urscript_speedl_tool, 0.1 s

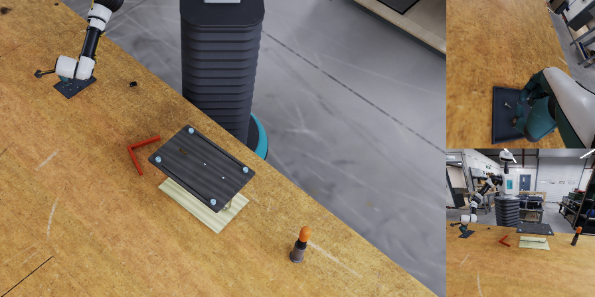R -554 1673 1496, 0 100 2, -35 -2 94, 1, tips 18 35 106, 18 59 108, 6 44 74, -10 40 66, -21 39 60. Base. Camera 1703, 4 81 58, 100 -5 0

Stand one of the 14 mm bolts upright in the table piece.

speedl(in_tool([0.011, 0.003, 0.031, -0.03, 0.07, 0.09]), a=5)
rq_move(253)
set_thumb([0.000, 0.000, 0.000])
set_index([0.000, 0.000, 0.000])
set_middle([0.000, 0.000, 0.000])
set_ring([0.000, 0.000, 0.000])
set_little([0.000, 0.000, 0.000])
set_base([0.000, 0.000, 0.00])
